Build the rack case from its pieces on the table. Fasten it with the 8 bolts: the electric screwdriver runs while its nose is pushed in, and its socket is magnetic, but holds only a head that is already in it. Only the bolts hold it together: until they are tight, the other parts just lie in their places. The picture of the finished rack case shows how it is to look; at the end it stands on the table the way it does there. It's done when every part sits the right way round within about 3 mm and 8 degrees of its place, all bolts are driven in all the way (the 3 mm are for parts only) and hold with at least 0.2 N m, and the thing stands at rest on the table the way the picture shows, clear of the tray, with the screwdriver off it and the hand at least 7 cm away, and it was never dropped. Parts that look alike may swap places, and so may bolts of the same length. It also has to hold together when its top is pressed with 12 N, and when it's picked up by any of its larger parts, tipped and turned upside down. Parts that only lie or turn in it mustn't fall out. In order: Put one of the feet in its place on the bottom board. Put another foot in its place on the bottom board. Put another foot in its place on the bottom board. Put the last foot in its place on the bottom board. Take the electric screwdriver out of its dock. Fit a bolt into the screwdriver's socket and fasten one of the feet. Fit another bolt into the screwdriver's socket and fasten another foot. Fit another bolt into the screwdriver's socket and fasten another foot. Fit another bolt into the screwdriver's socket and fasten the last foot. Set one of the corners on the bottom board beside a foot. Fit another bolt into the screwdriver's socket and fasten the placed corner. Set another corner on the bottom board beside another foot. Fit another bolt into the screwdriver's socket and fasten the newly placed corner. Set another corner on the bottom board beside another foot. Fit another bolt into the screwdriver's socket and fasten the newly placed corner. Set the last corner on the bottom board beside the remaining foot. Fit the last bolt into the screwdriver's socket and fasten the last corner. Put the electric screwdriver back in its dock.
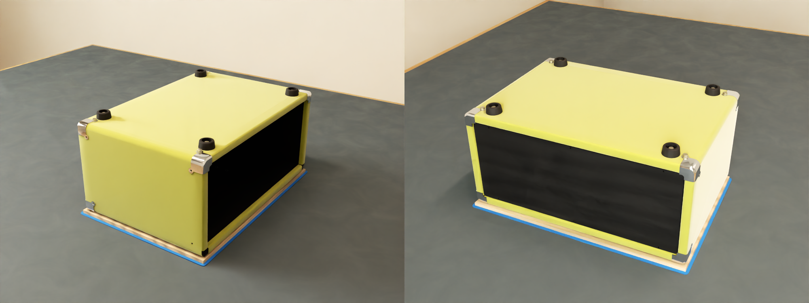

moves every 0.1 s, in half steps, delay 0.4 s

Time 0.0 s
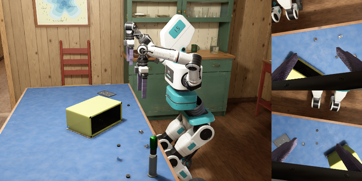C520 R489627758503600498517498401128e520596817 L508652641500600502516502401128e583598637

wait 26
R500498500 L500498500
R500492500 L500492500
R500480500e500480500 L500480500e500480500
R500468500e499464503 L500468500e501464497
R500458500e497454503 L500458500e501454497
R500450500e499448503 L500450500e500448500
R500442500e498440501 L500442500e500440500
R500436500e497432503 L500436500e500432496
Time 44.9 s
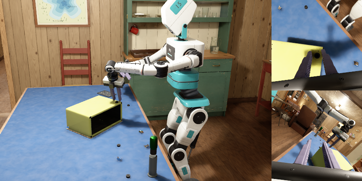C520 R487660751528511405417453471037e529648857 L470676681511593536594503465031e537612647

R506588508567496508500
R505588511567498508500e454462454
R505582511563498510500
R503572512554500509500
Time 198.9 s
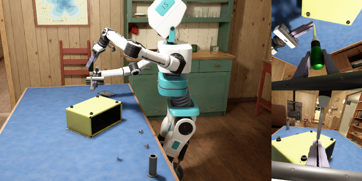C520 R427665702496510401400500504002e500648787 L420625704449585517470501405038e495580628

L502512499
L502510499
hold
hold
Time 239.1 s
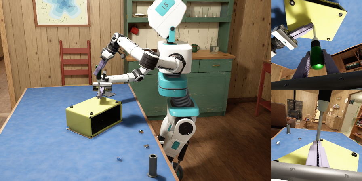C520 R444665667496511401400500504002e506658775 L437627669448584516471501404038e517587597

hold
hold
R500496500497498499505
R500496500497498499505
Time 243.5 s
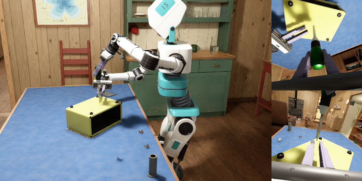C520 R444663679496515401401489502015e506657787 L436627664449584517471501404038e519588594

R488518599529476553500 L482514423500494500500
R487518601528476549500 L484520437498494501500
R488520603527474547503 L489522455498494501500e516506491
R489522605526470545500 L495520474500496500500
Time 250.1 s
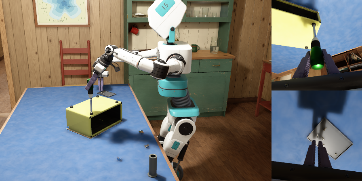C520 R426706821502600497599498486009e501629816 L429639633447584511480500402038e530597587

hold
hold
hold
hold
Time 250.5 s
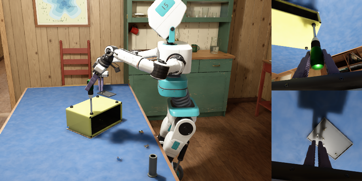C520 R426706821502600497599498486009e501629816 L429640633447584511480501402038e530597586

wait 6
L502500499
hold
L502502499
L503502501
L504500498
L504498498
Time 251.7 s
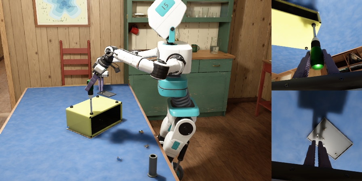C520 R426706821502600497599498486009e501629816 L429640633447584511480501402038e530597586

L500500504
L495500504
L497500497
L502500495
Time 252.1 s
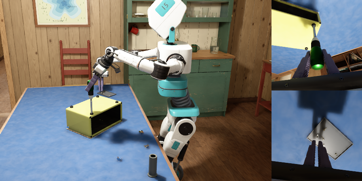C520 R426706821502600497599498486009e501629816 L429641633447584511480501402038e531597586

L506500499
L504498505
R500500500 L497498503
L496498500
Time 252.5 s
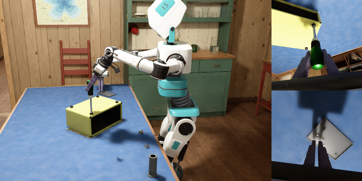C520 R426706821502600497599498486009e501629816 L429641633447584512480501402038e530598586

L503498497
L506498498
L503498503
L500500504
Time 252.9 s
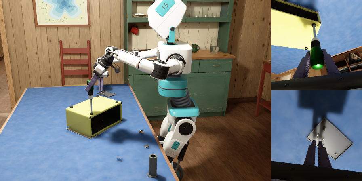C520 R426706821502600497599498486009e501629816 L428641633448585511480500402038e530597586

L501504502
L502506499
L502512499
L502514499
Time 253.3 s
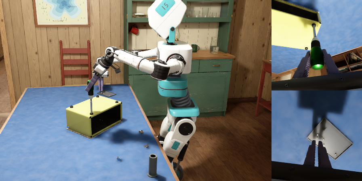C520 R426706821502600497599498486009e501629816 L429641633447584511480500402038e530598586

hold
hold
hold
hold
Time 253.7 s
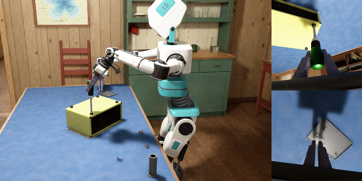C520 R426706821502600497599498486009e501629816 L429642633447584511480500402038e531598586

hold
hold
hold
hold
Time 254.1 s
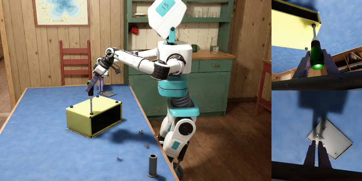C520 R426706821502600497599498486009e501629816 L429642633447584511480500402038e531598586

hold
hold
hold
hold
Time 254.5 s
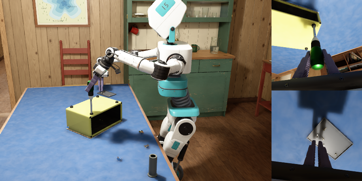C520 R426706821502600497599498486009e501629816 L429642633447584511480500402038e531598586

hold
hold
hold
hold
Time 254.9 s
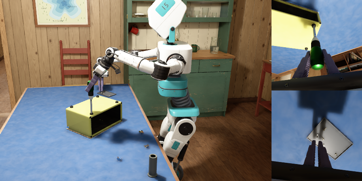C520 R426706821502600497599498486009e501629816 L429642633447584511480500402038e531598586

hold
hold
hold
hold
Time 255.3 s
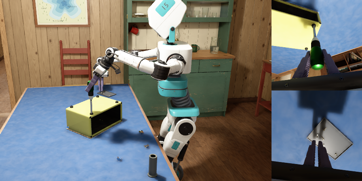C520 R426706821502600497599498486009e501629816 L429642633447584511480500402038e531598586

hold
L500506500
L500498500
L500490500
L500490500
L500488500
hold
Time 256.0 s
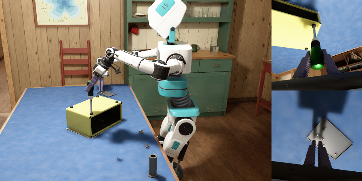C520 R426706821502600497599498486009e501629816 L429642633447584511480500402038e530598586

L500498500
L500504500
hold
L501500502
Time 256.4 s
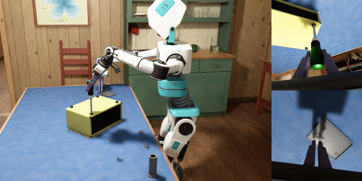C520 R426706821502600497599498486009e501629816 L429640633448584511480501402038e530597586

hold
L497498499
L498498494
L503498497
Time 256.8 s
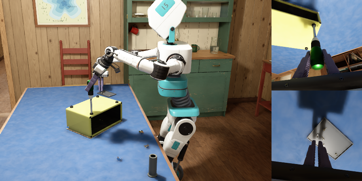C520 R426706821502600497599498486009e501629816 L429641633447584511480501402038e530598586

L505498502
L500500504
L495500504
L499500498
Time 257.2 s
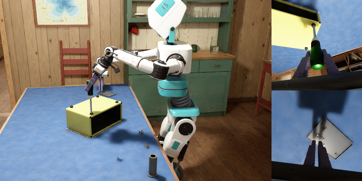C520 R426706821502600497599498486009e501629816 L428641632448584512480501402038e530598586

L502498495
L504498500e506494498
L502496506
L499496503
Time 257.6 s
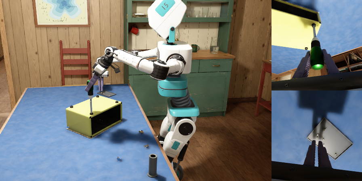C520 R426706821502600497599498486009e501629816 L428641633448585511480500402038e530598586

L495496498
L499498498
L504500500
L504504500
